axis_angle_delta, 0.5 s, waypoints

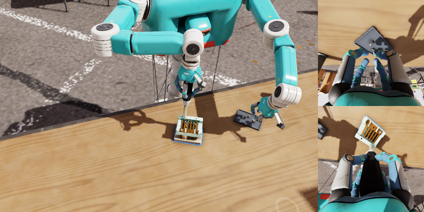R 459 -184 212, 0 0 -100, -63 -78 0, 27, tips 0 -20 123, 21 0 123, 0 20 122, -19 0 122. L 533 121 63, -41 -1 -91, 66 -69 -29, 19, tips 0 16 123, 16 0 123, 0 -17 123, -16 0 123. Base. Camera 1136 -525 922, -65 22 -72, 31 95 1

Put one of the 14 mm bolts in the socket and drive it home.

right position: 0.0 0.0 1.1; rotation: -0.47 0.86 0.20 0.3; gripper: 1.2; thumb: 0.1 2.4 -1.4; index: -3.4 -0.6 -2.3; middle: 0.6 -2.8 -1.7; ring: 2.8 -0.6 -1.7
left position: 0.0 0.0 0.0; gripper: 1.9; index: 0.0 0.0 0.0; middle: 0.0 0.0 0.0; ring: 0.0 0.0 0.0
base: 0.0 0.0 0.0
